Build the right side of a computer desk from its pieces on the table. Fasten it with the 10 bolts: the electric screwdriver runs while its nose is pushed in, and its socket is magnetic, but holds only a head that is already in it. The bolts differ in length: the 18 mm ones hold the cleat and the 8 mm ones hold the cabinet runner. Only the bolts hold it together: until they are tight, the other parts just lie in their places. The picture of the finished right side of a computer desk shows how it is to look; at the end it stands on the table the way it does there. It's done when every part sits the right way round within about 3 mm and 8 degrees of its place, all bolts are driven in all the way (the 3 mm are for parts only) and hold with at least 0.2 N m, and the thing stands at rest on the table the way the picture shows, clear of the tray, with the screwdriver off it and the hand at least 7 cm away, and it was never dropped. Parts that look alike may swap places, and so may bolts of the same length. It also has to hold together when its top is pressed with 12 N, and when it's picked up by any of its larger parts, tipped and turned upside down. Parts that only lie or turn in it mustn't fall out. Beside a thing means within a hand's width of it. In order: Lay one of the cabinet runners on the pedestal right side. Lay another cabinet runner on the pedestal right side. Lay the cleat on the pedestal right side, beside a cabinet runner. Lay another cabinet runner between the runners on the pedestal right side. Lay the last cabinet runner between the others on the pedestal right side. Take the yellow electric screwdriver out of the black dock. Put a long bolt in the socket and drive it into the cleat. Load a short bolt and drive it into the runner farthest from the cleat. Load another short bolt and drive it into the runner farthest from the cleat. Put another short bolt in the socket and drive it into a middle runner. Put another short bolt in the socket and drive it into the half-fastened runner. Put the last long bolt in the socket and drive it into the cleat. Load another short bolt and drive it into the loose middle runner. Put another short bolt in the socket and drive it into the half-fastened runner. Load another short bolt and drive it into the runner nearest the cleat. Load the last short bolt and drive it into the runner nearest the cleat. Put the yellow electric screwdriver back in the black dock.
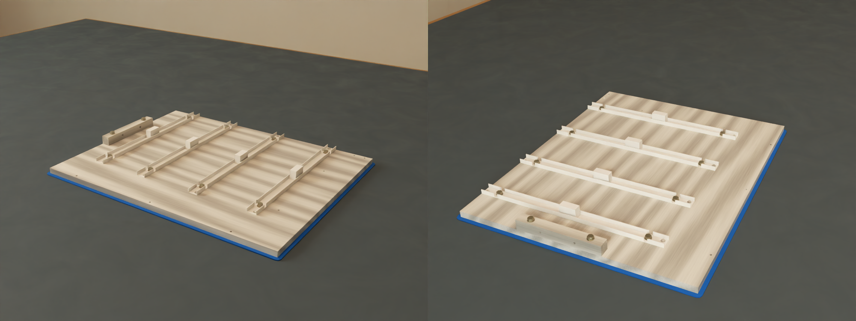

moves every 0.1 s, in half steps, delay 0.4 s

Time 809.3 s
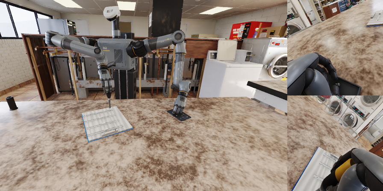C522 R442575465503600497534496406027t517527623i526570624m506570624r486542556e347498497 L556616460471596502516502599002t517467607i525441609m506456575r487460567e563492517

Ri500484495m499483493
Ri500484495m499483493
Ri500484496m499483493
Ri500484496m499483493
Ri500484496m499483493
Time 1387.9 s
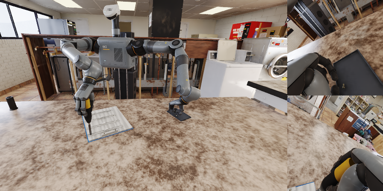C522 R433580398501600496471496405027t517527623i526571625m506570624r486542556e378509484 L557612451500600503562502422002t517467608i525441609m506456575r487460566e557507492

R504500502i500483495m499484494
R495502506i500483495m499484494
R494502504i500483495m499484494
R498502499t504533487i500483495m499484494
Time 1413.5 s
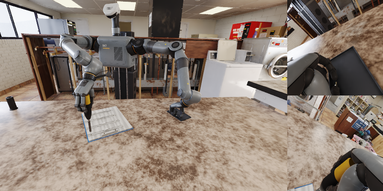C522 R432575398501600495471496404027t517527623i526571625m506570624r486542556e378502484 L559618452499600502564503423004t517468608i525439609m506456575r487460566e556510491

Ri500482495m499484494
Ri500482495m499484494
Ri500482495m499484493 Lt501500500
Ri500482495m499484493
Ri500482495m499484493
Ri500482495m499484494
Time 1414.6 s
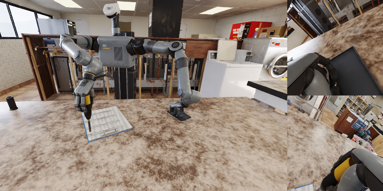C522 R432575398501600495471496404027t517527623i526571625m506570624r486542556e378502484 L559618452499600502564503423005t518469608i525439609m506456575r487460566e556510491

Ri500482495m499484493
Ri500482495m499484494
Ri500482495m499484494
Ri500482495m499484494
Ri500482495m499484494
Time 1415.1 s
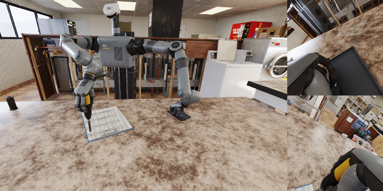C522 R432575398501600495471496404027t517527623i526571625m506570624r486542556e378502484 L559618452499600502564503423005t518469608i525439609m506456575r487460566e556510491

Ri500482495m499484493
Ri500482495m499484493
Ri500482495m499484493
Ri500482495m499484494
Ri500482495m499484494
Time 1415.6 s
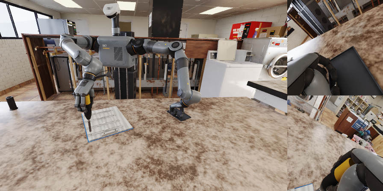C522 R432575398501600495471496404027t517527623i526571625m506570624r486542556e378502484 L559618452499600502564503423005t518469608i525439609m506456575r487460566e556510491

Ri500482495m499484494
Ri500482495m499484494
Ri500482495m499484494
Rt503533487i500482495m499484493
Ri500482495m499484493
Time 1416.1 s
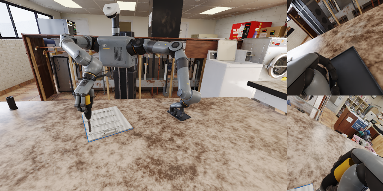C522 R432575398501600495471496404027t517527623i526571625m506570624r486542556e378502484 L559618452499600502564503423005t518469608i525439609m506456575r487460566e556510491

Ri500482495m499484493
Rt504533487i500482495m499483493
Ri500482495m499483493
Ri500482495m499483493
Rt505533487i500482495m499483493
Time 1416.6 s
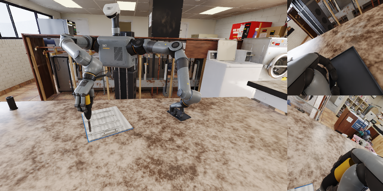C522 R432575398501600495471496404027t516527623i526571625m506570624r486542556e378502484 L559618452499600502564503423005t518469608i525439609m506456575r487460566e556510491

Ri500482495m499483493
Ri500482495m499483493
Ri500482495m499483493
Ri500482495m499483493
Ri500482495m499483493
Ri500482495m499483493
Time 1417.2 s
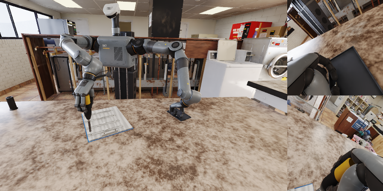C522 R432575398501600495471496404027t517527623i526571625m506570624r486542556e378502484 L559618452499600502564503423005t518469608i525439609m506456575r487460566e556510491

Ri500482495m499483493
Ri500482495m499483493
Ri500482495m499483493 Lt500499500i500502500
Ri500482495m499483493 L499500502t500495500i500505500
Ri500482495m499483493
Ri500482495m499483493 Li500505500
Ri500482495m499483493 L500502500t499500500i500501500
Ri500482495m499483493 L500502500t500500499i500502498m500500499r500500499
Ri500482495m499483493 Lm500500497r500500498
Ri500482495m499483493 Lt501498499i500503498r500500497
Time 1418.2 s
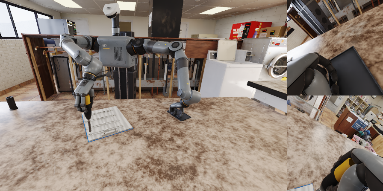C522 R432575398501600495471496404027t517527623i526571625m506570624r486542556e378502484 L559618453499600502564503423000t517465608i525443609m506456575r487460566e556510491

Ri500482495m499483493 Lm500500497r500500497
Ri500482495m499483493 Li500503499m500500497
Ri500482495m499483493 Lr500499498
Ri500482495m499483493 Lm500500498
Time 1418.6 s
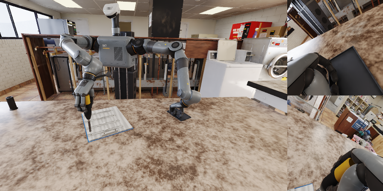C522 R432575398501600495471496404027t517527623i526571625m506570624r486542556e378502484 L559618453499600503564503423000t517465607i525444608m506456573r487460565e556510490

Ri500482495m499483493 Lt500499500
Ri500482495m499483493 Li500502499
Ri500482495m499483493
Ri500482495m499483493
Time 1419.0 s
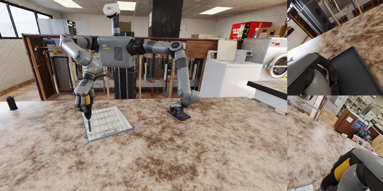C522 R432575398501600495471496404027t517527623i526571625m506570624r486542556e378502484 L559618453499600503564503423000t517465607i525444609m506456569r487459562e556510490

Ri500482495m499483493
Ri500482495m499483493
Ri500482495m499483493
Ri500482495m499483493
Ri500482495m499483493
Ri500482495m499483493
Ri500482495m499483493
Ri500482495m499483493
Ri500482495m499483493
Ri500482495m499483493
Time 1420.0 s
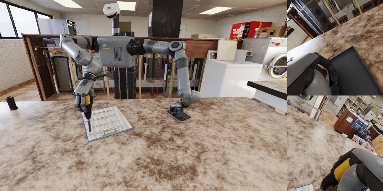C522 R432575398501600495471496404027t517527623i526571625m506570624r486542556e378502484 L559618452499600502564503423000t517465607i525444609m506456569r487459561e556510490

Ri500482495m499483493
Ri500482495m499483493
Ri500482495m499483493
Ri500482495m499483493 L501494503
Ri500482495m499483493 L504486506
Ri500482495m499483493 L513484515t501498500
Rt505533487i500482495m499483493 L523492527t500499500i500501500
Ri500482495m499483493 L521502526i500501500
Ri500482495m499483493 L489500490t500499500i500501500
Ri500482495m499484493 Li500501500
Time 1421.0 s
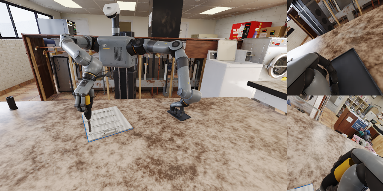C522 R432575398501600495471496404027t517527623i526571625m506570624r486542556e378502484 L560616453499600502564502423000t517464607i525446608m506456569r487459561e556509491

Ri500482495m499484493 Li500501500
Ri500482495m499484494 Lt500499500i500501500
Ri500482495m499484494 Li500501500
Ri500482495m499484494
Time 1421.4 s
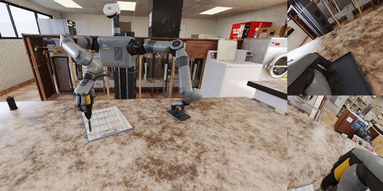C522 R433575398501600495471496404027t518527623i526571625m506570624r486542556e378502484 L560616454499600502564503423000t517463607i525447608m506456569r487459561e557508492

Ri500482495m499484494 Lt500501500i500498500m500500501r500500501
Ri500482495m499484494 Lt500504500i501494501m500500504r500501503
Ri500482495m499484494 Lt500506501i501492501m500500506r500501505
Ri500482495m499484493 Li501493501
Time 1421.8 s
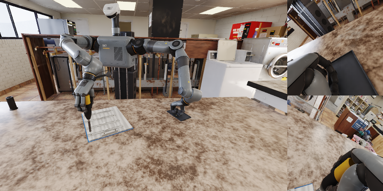C522 R432575398501600495471496404027t518527623i526571625m506570624r486542556e378502484 L561616454499600502564503423000t518462607i524448608m506456569r487459561e557508492

Ri500482495m499484493
Rt503533487i500482495m499484494
Ri500482495m499484494
Ri500482495m499484494
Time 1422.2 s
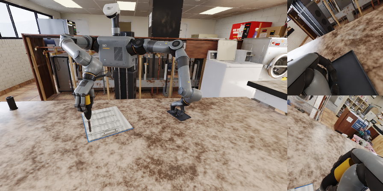C522 R432575398501600495471496404027t518527623i526571625m506570624r486542556e378502484 L560616454499600503564503423001t518467607i525441609m506457574r487460565e557508492

Rt504533487i500482495m499484493 L500498500
Ri500482495m499483493 L500496500
Ri500482495m499483493 L502490501
Ri500482495m499483493 L501486503
